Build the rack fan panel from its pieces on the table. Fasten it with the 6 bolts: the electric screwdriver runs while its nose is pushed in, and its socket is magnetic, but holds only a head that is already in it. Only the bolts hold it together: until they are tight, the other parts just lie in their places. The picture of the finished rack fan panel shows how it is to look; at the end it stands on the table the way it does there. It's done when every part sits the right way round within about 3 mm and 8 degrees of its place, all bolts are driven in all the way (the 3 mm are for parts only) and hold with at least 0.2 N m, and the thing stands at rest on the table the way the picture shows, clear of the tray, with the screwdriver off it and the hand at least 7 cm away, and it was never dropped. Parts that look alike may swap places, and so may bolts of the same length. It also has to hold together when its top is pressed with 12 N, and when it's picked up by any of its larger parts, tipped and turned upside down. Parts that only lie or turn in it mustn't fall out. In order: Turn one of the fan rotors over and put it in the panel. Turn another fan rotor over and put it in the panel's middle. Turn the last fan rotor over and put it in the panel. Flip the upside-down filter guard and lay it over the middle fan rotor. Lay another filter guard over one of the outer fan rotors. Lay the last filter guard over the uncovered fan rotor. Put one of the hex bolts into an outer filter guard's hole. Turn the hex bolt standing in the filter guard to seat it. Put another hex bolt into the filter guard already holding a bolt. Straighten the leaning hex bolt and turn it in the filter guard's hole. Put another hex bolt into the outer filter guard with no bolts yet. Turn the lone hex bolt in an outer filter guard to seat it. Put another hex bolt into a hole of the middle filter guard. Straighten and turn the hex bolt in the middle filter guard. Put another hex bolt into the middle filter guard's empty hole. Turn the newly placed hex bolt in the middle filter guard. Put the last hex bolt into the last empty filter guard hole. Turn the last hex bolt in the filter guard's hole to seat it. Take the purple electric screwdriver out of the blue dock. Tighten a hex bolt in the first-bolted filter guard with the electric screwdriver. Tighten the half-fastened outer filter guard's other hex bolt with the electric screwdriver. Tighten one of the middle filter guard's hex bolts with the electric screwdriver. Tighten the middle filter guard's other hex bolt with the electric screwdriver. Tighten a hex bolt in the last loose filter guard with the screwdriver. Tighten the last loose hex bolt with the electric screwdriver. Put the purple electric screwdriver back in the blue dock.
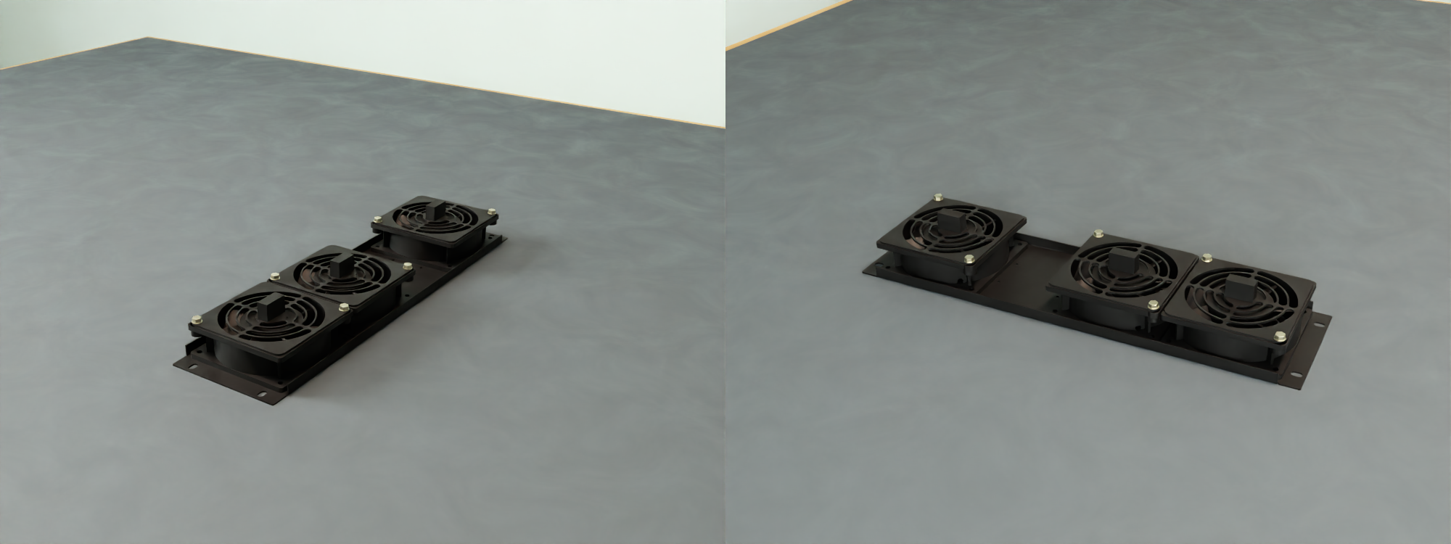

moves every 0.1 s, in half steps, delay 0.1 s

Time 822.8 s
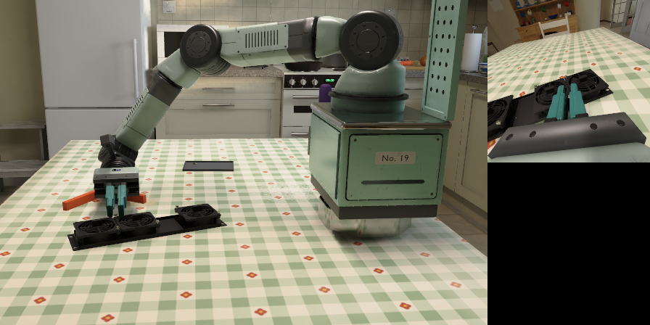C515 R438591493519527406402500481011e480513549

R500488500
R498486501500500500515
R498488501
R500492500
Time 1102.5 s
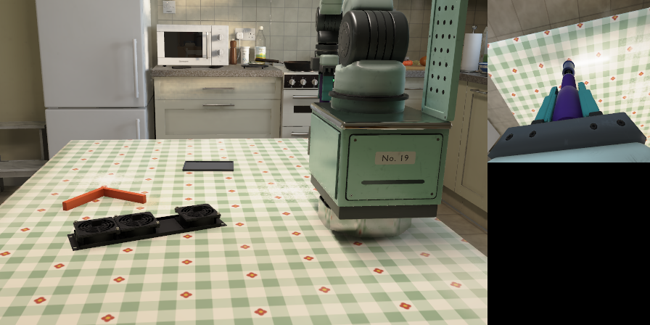C515 R564555640500600500510500400037e562440581

R500520500
R500508500
hold
R500498500
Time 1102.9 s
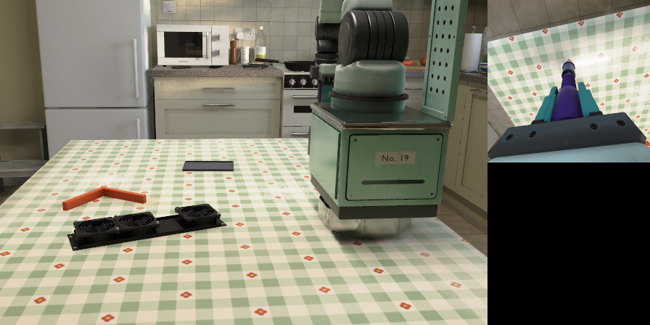C515 R563559640500600500510500400037e562442583

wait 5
R500500500
R500504500
R500506500
R500508500
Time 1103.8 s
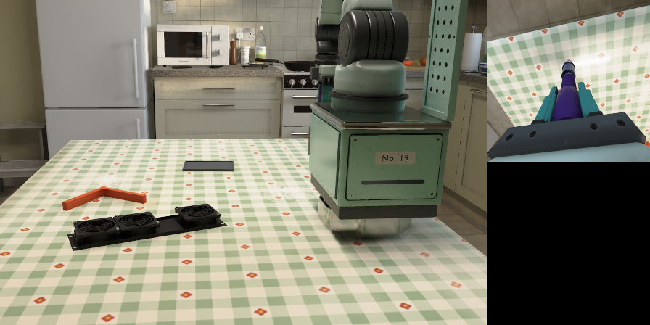C515 R563560640500600500510500400037e562442583

R500508500
R500508500
R500498500500500500500
hold
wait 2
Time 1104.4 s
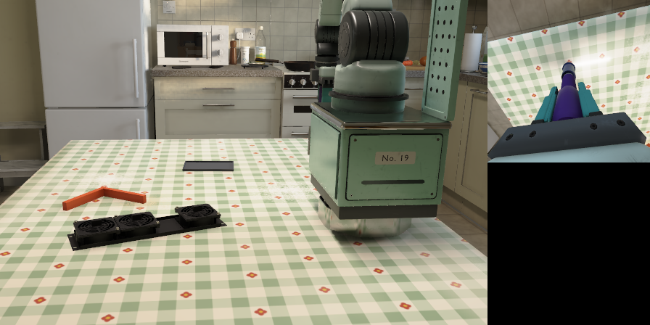C515 R564561640500600501509500400037e562443584

hold
hold
R500500500500500500515
R500500500500500500513
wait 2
R500500500500500500460
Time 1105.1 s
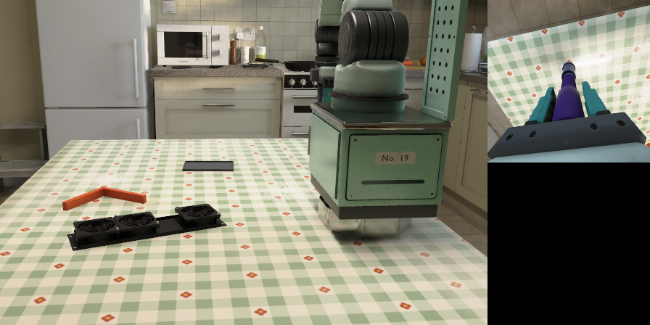C515 R564561640500600501509500400052e562443584

R500494500500500500460
R500486500500500500508
R500472500
R500454500
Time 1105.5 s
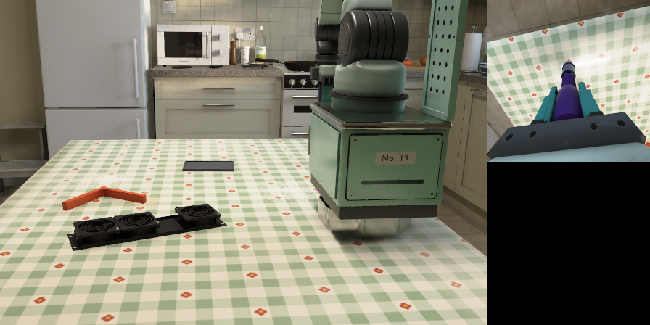C515 R564558640500600501509500400052e562441582

R500442500
R500438500
R500438500
R500442500
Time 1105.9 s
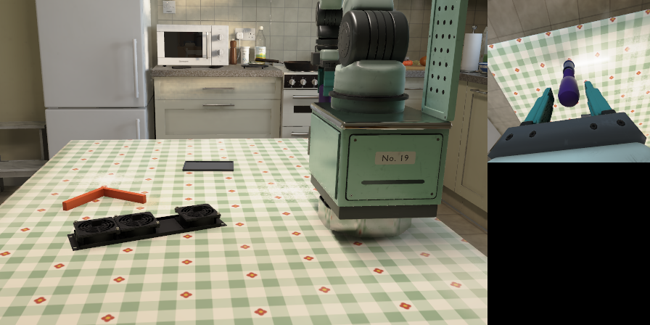C515 R564546640500600501509501400060e562435576

R500456500
R500472500
R500488500
hold
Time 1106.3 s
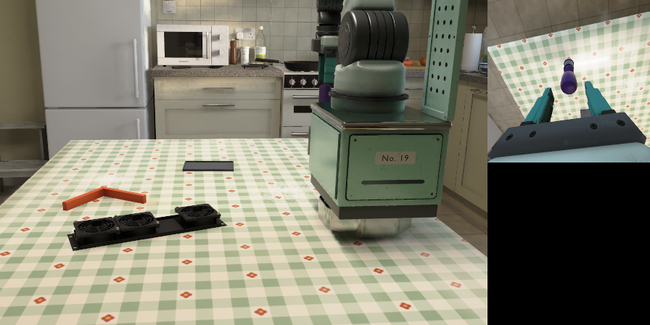C515 R564539640500600501509501400060e562433573

hold
hold
hold
hold
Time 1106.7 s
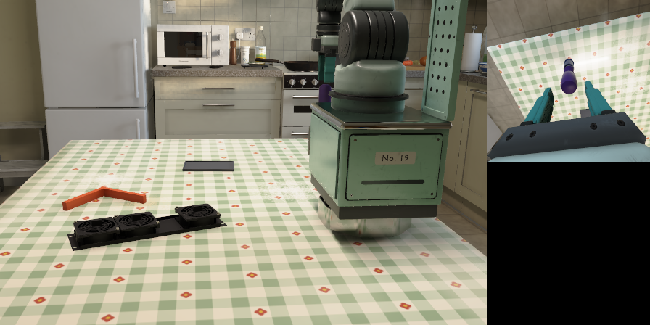C515 R564539640500600501509501400060e562433573

hold
hold
hold
hold
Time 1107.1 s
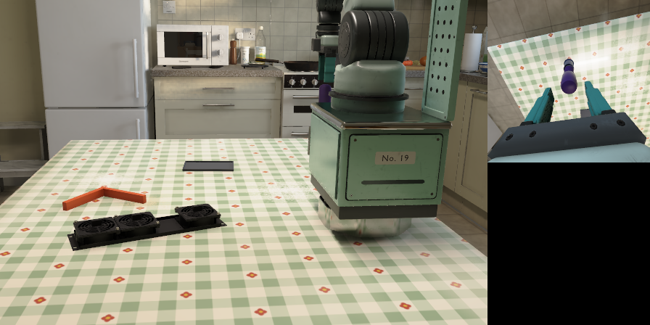C515 R564539640500600501509500400060e562433573

done
